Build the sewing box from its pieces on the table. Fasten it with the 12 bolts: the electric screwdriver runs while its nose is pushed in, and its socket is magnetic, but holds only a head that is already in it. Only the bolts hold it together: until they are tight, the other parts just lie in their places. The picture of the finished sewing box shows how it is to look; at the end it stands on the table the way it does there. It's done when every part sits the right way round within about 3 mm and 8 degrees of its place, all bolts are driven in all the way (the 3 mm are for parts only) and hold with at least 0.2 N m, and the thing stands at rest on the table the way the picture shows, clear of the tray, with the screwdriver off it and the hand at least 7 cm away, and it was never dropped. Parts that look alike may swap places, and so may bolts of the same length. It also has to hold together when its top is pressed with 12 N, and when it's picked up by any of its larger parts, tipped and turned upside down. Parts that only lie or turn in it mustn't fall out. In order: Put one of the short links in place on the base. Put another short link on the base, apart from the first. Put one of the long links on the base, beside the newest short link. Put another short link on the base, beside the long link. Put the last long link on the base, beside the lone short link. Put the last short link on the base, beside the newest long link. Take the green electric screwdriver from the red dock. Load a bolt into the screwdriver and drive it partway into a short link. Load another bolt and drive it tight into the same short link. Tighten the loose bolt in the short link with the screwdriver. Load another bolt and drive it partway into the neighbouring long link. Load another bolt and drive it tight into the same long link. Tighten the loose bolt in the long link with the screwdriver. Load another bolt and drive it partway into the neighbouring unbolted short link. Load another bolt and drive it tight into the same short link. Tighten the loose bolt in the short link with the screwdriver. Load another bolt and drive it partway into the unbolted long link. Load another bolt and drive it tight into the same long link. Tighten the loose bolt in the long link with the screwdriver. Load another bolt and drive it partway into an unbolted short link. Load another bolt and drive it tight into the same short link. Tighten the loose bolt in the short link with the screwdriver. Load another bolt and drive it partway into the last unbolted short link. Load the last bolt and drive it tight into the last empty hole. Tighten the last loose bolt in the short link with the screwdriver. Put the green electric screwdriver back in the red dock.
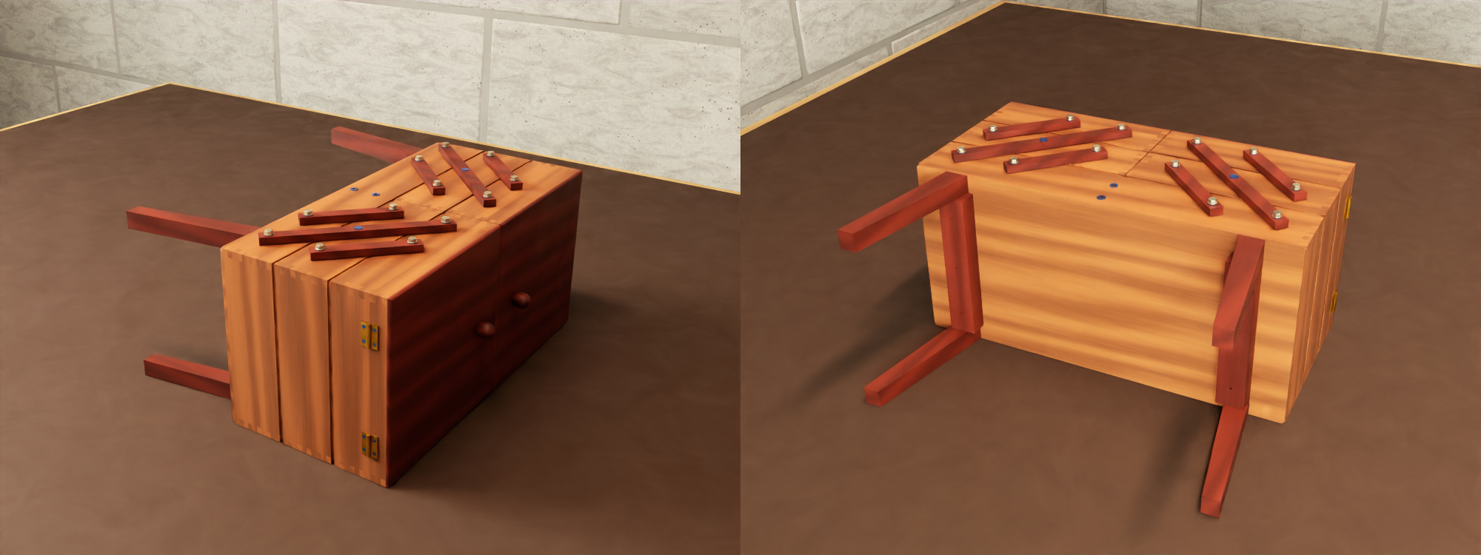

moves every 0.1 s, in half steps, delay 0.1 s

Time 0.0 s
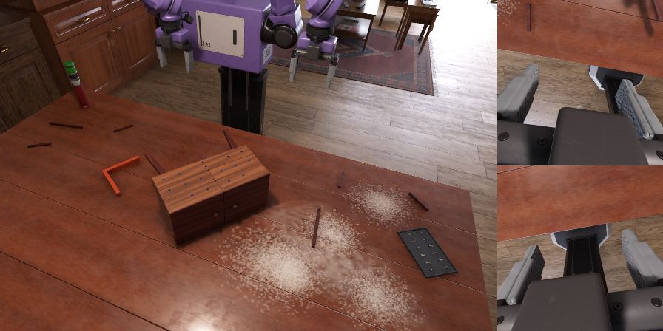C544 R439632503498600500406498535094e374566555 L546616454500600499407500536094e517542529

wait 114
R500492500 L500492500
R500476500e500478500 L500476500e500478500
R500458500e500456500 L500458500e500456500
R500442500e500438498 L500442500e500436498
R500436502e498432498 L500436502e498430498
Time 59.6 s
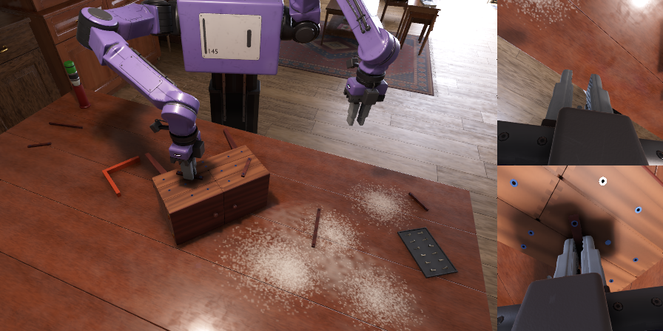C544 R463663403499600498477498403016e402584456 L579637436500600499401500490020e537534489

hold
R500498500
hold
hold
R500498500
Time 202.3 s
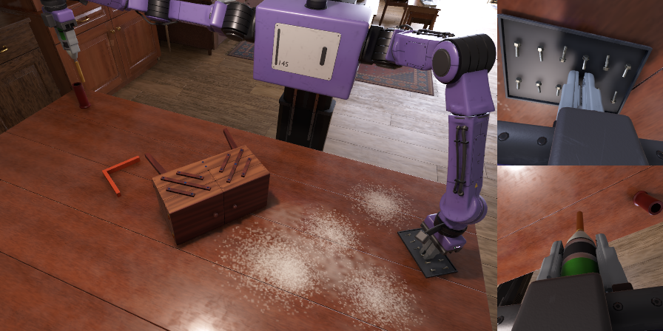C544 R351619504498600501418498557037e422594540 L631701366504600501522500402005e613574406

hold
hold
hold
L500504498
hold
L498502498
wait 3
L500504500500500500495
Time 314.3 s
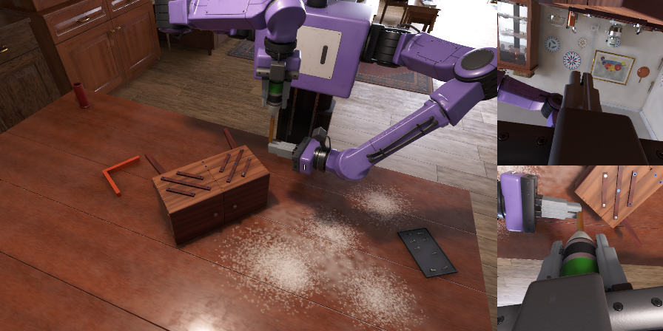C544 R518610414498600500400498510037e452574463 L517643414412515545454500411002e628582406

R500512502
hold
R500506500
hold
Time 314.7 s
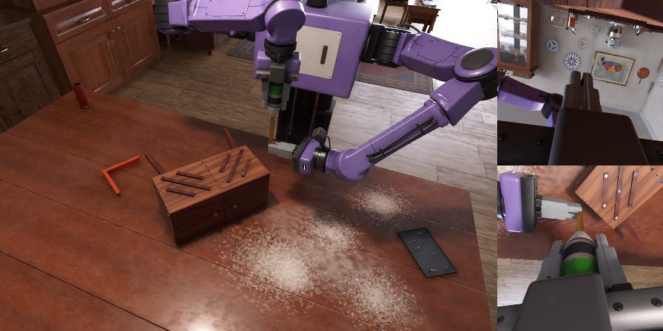C544 R518611414498600500400498510037e452575463 L517643414412515545454500411002e628582406

R502504498
R502504500
R502504502
hold
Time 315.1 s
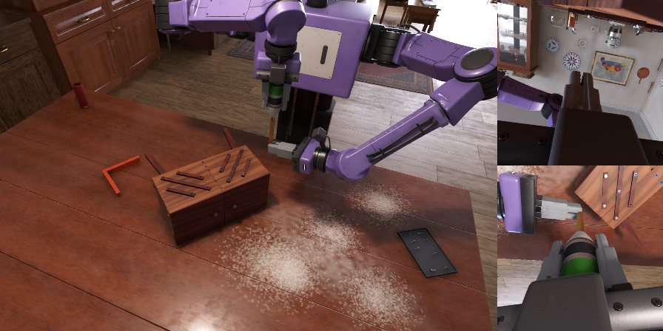C544 R518611414498600500400498510037e452575462 L517643414412515545454500411002e628582406

hold
R498504502
hold
hold
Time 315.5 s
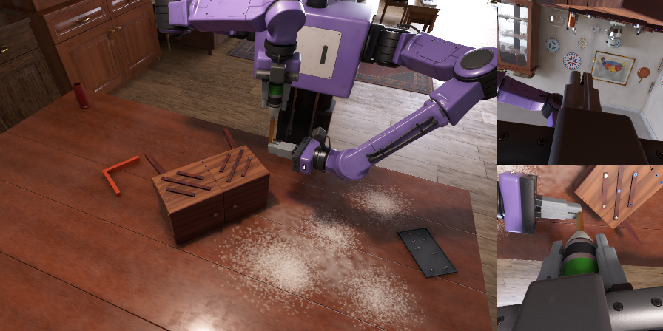C544 R518611414498600500400498509037e452575463 L517643414412515545454500411002e628582406

R500506500
R502504500
R502502500
R502498500
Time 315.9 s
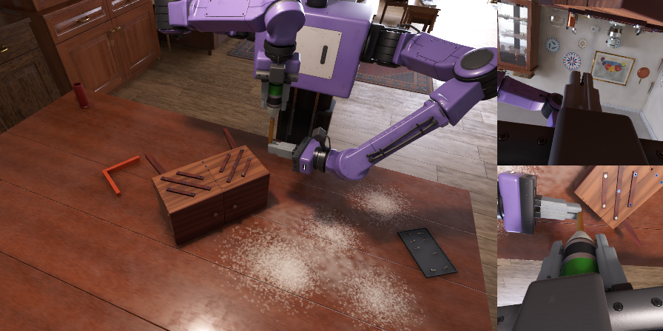C544 R518611414498600500400498509037e452575463 L517643414412515545454500411002e628582406

R502496500e501506496
hold
hold
R500500500
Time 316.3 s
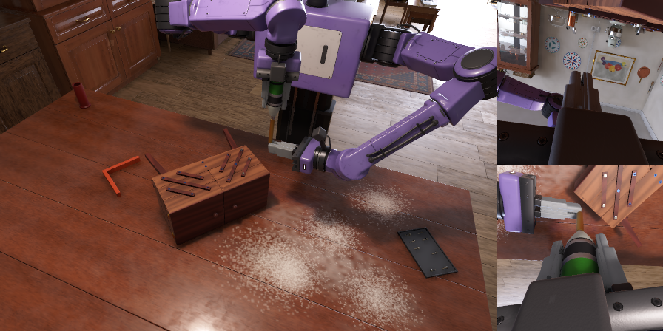C544 R518610414497600500400497510037e452575462 L517643414412515545454500411001e628581406

hold
hold
hold
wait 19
L500500502500500500514
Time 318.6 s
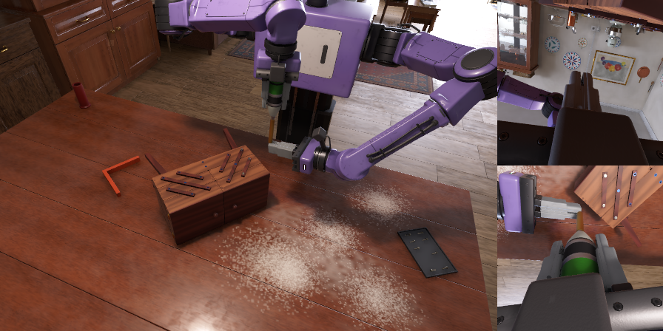C544 R518610414498600500400498510037e452575462 L517643414412515545454500411001e628582406

L500500502500500500513
hold
L500500500
R500496500 L507500497
R500490500 L516498493
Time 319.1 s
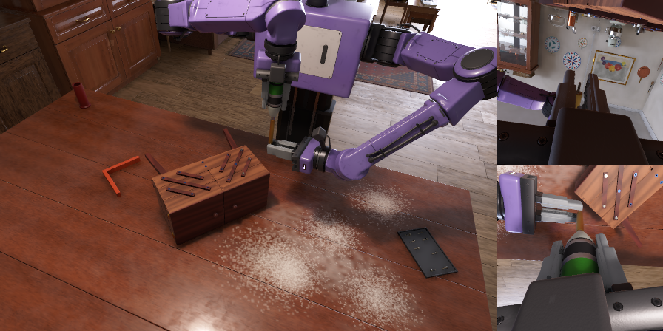C544 R518611414498600500400498510037e452575462 L517643414412515545454500411014e628581406

R496488499 L529498485500500498500
R490492496 L540500481499500492500
R485498493 L552506472499498482500
R479504490 L567516465499498471500
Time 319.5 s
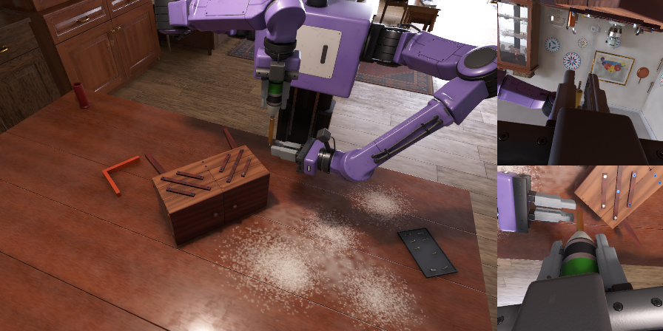C544 R517610413498600500400498510037e452575463 L521643412412517545454501411014e631579408

R476506488 L583528456498496463500
R470510485 L598540448499496457500
R467512482 L610546442498494453500
R463514481 L614550439498492451500
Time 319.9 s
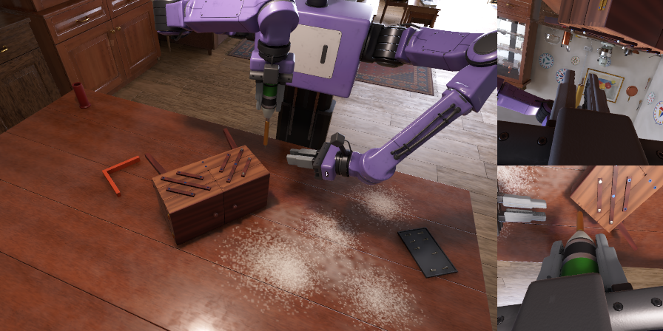C544 R514611411498600500400498510037e451576463 L532646406415531543457508410014e634573411

R461516479e485524503 L617552437496490451500
R457520478 L617554437494490450500
R454522476 L618554439494488450500
R452524475 L621554438494488450500
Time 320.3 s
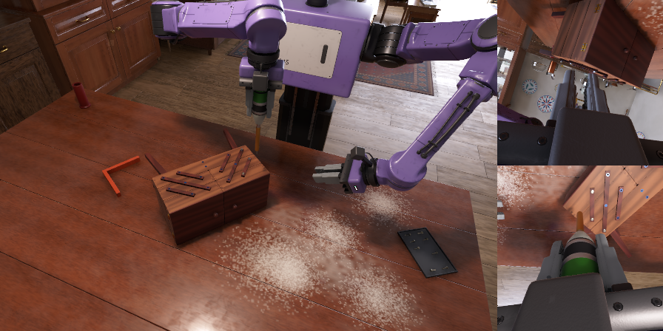C544 R507614407498600500400498510037e447580464 L553656396426555538466518408014e634563415

R454522476 L622556438494486450494
R457520476 L625556437493486450500
R459520477e491524503 L623556434493484450500
R461520479 L623556434490484452500
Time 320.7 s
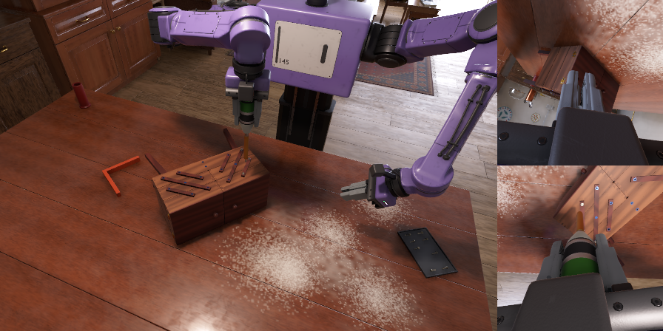C544 R500618403498600500400498510037e445584465 L572665386440574532478523405007e630559416

R463518479 L623556434490482452500
R469516482 L623556436488482453500
R472514485 L623554436488480453500
R476514488 L623556436486480453500
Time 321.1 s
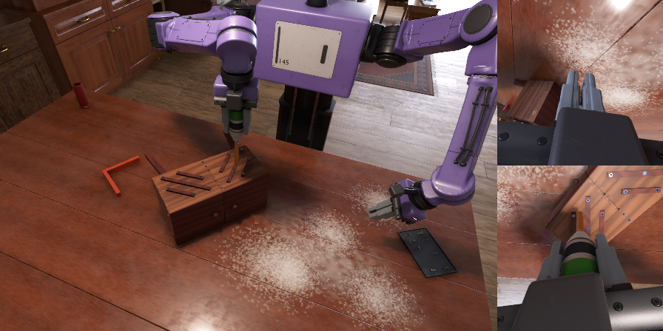C544 R495621400498600500400498510037e445586465 L589673377456586524492523403007e625559415

R479512490 L623556436486480455500
R483510491 L623556436484480454500
R487506494 L621554436483480456500
R490506496 L616552439483480458500
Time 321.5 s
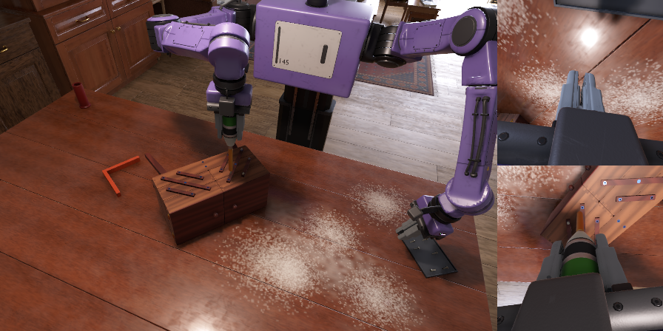C544 R491623398498600500400498510037e444588465 L609682367476596514508517402007e620562411

R492504497 L607548446484482463500
L591544453485484469500
L571538464486488475500
L551532474489492482500
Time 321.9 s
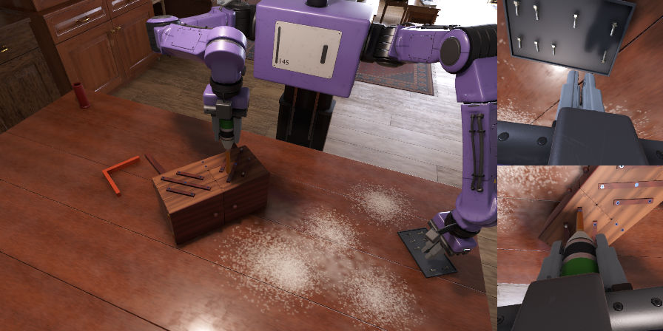C544 R490625397498600500400498510037e444589465 L628691357497600505521505402007e615571407

L531524483
hold
L507506495498498498500
hold
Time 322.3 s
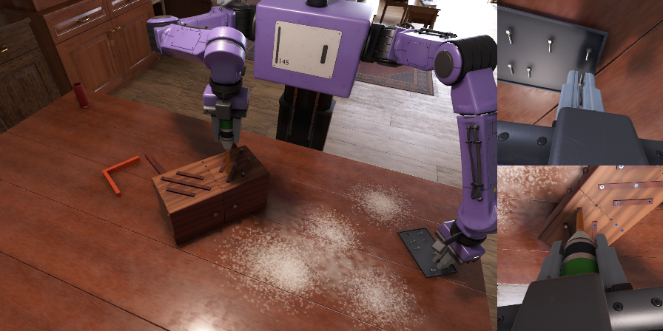C544 R490625397498600500400498510037e444589465 L633695355503600501524500403007e614574405

hold
hold
L500498502
hold
hold
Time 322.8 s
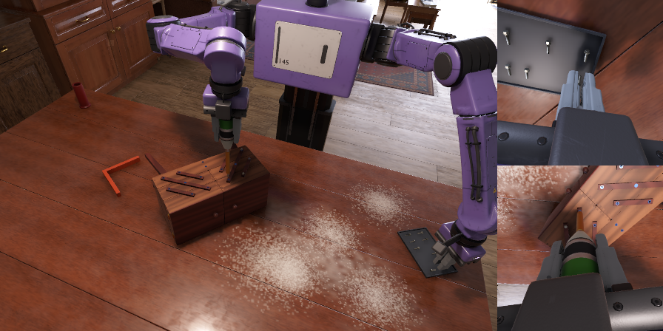C544 R490625397498600500400498510037e444589465 L633695355503600501525500403007e614574405

hold
hold
L500500500
hold
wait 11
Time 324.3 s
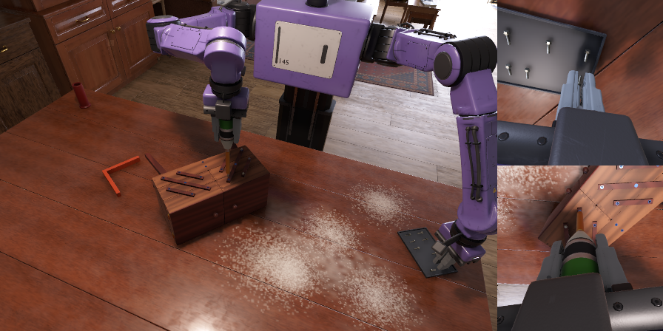C544 R490625397498600500400498510037e444589465 L633695355503600501525500403007e614574405

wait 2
R501500504 L500502500
R503504507e498510502 L500504500500502500500
R503508509 L500510500500504500500
R503512509 L500514500
R501514506 L500518500500504500500
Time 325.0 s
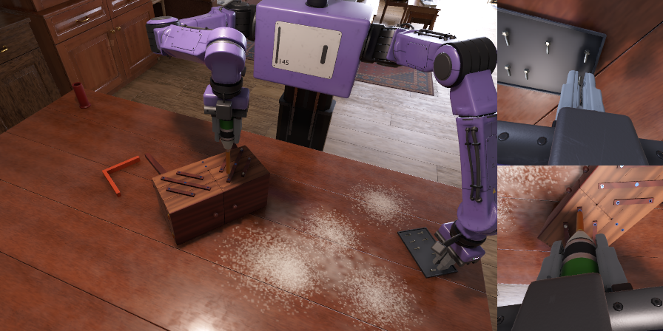C544 R490626398498600500400498510037e443591466 L633696355503600501523500403007e614576405

R501514504 L500520500
R500512502 L500522500
L500520500
R500504500 L500516500
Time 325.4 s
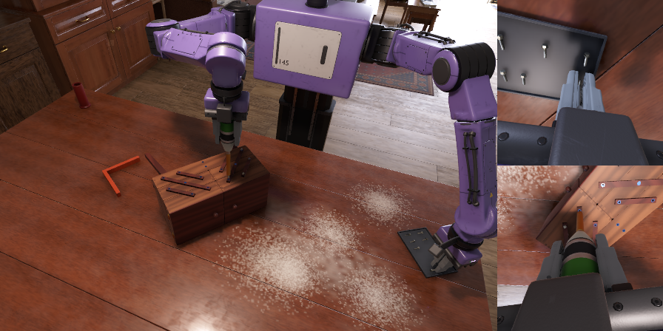C544 R490628399498600500400498510037e443592466 L633699354504600501522500402007e614578404

hold
R502502500 L500506500
hold
R502502502
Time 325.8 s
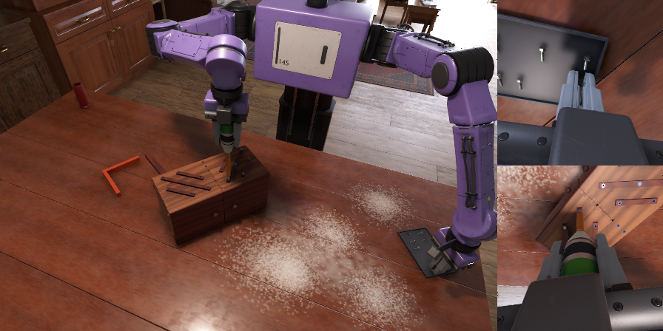C544 R490629398498600500400498510037e443592466 L633701354504600501522500402007e614579404

R500502502
R500502502
hold
hold
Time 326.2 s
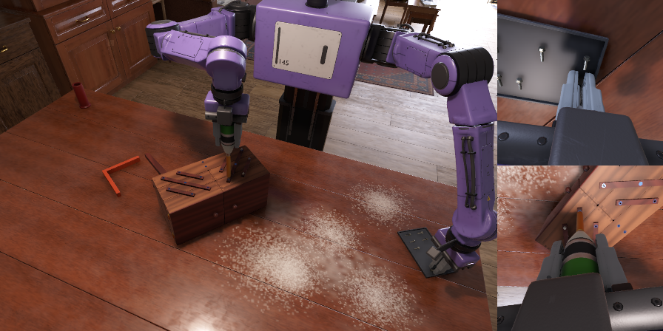C544 R490629399498600500400498510037e443592466 L633701354504600501522500402007e614580404

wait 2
R500498500
hold
L500500502500500500503
R502502500 L500500502500500500503
R502504500
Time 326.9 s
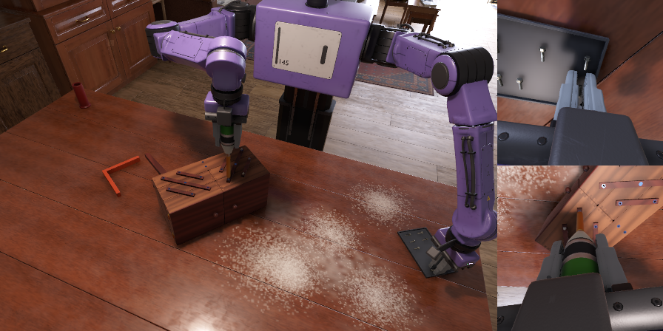C544 R490630399498600500400498510037e443593466 L633701355503600501522500402009e614580404

R502506500
R500506500
R500504502
R499502504 L500500500500500500503
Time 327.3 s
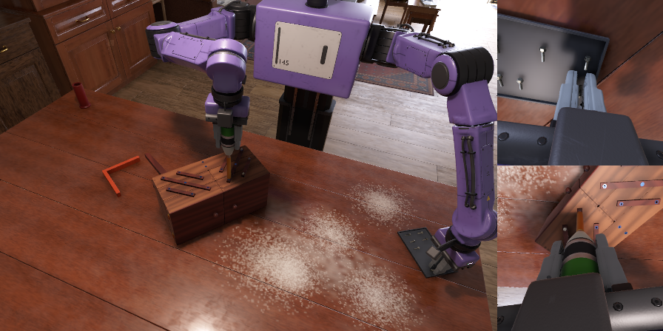C544 R490631399498600500400498510037e443593466 L633701355504600501522500402009e614579404

L500500500500500500503
R498500502 L500500498498500500495
R498500498
L498500500
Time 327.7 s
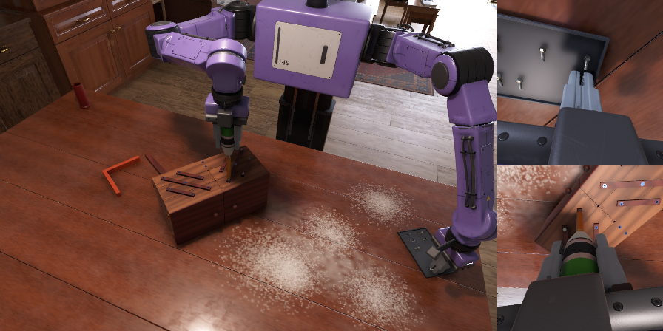C544 R490631399498600500400498510037e442593467 L633701355504600501522500402003e614580404

R499500496
R501500496 L496500499
R502500498
L498500500500500500495
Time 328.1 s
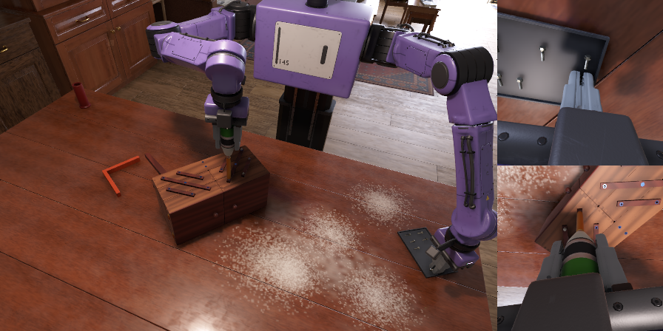C544 R490631398498600501400498510037e443593466 L633701354504600500522499402003e614579404

R504500503
hold
R502500502
R500500502
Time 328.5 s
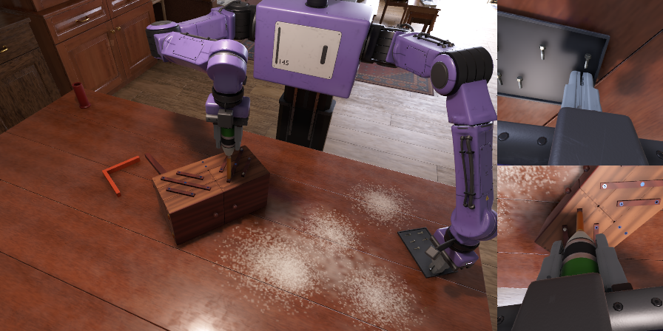C544 R490631399497600500401497510037e443593466 L633701354504600500522499402002e614579404

hold
R498502500
hold
hold
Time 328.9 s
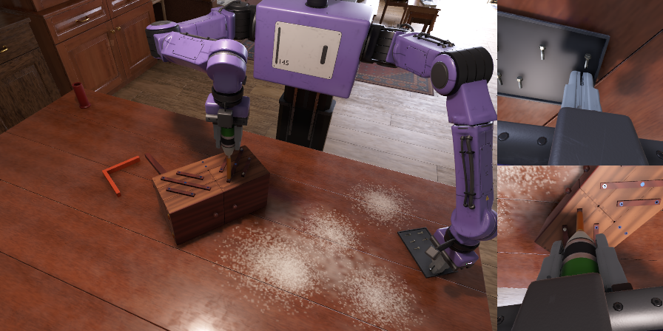C544 R490631399498600500400498510037e442593466 L633701354504600500522499402002e614579404

hold
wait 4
Re500510498
R500506500
R500508500
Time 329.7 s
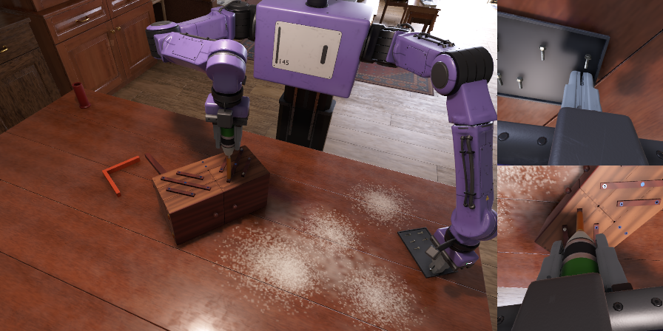C544 R490631399498600500400498510037e443594466 L633701354504600500522500402002e614579404

R500510500 L500498500
L500494500
R500508500 L500488500
L498484500
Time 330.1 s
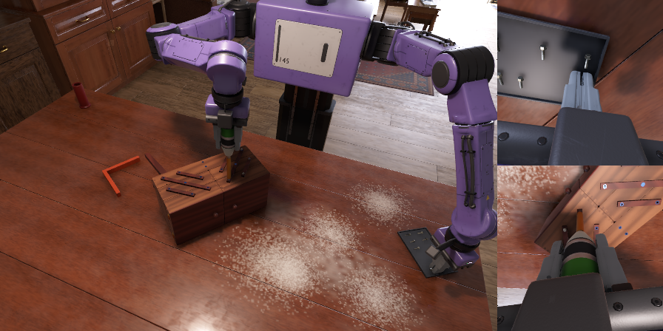C544 R490632399498600500400498510037e443594466 L633700355504600500522499402002e614578404

L498482500
L498480500
L500478500
R498506500 L500480500
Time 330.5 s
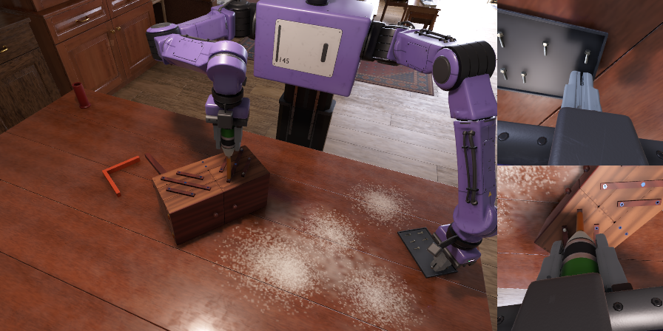C544 R490632399498600500400498510037e443595466 L633697355504600500522499402002e614576405

L500480498
L500484500
L500486500
L500488500
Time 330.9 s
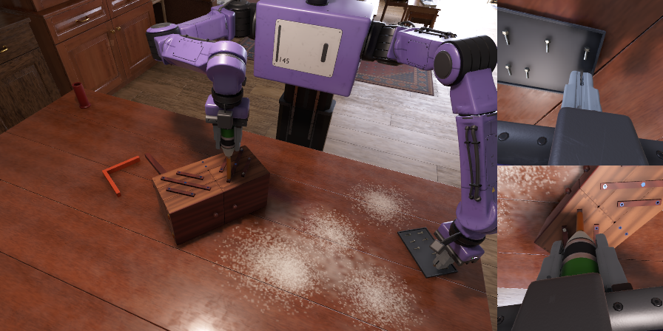C544 R490632399498600500400498510037e443595466 L633694355504600500522499402002e614574405

hold
R500506500 L500494500
hold
hold
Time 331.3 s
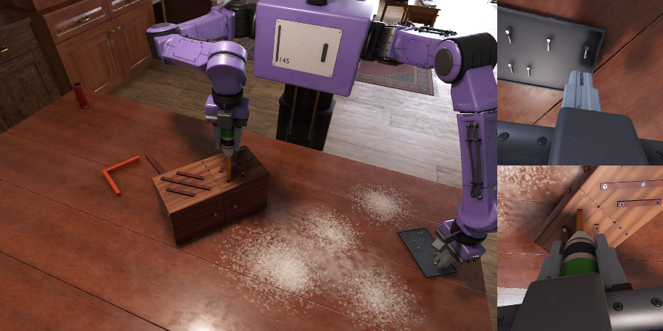C544 R490632399498600500400498510037e443595466 L633693355504600500522499402002e614573406

hold
L498500498
hold
hold
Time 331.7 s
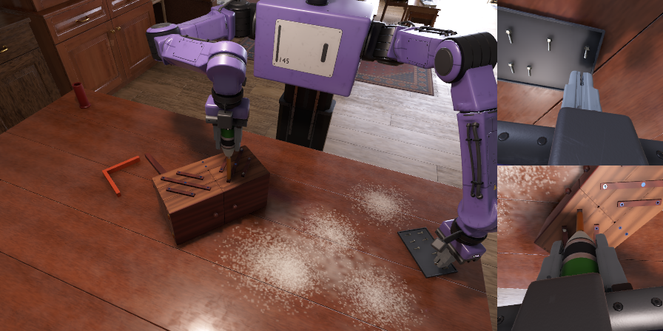C544 R490632399498600500400498510037e443595466 L633693355504600500522499402002e614573406

L500500500
hold
hold
hold
